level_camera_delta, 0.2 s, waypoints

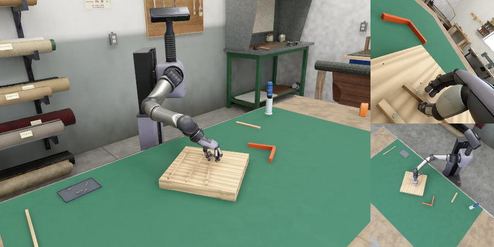R 93 602 1107, 10 99 5, 96 -8 -27, 19, tips 13 23 105, 20 55 105, 5 55 105, -8 34 55. Base. Camera 654, -2 37 93, 100 4 0

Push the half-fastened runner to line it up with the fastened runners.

R502501499500500500499t500500500i500500500r500500500 B500500500
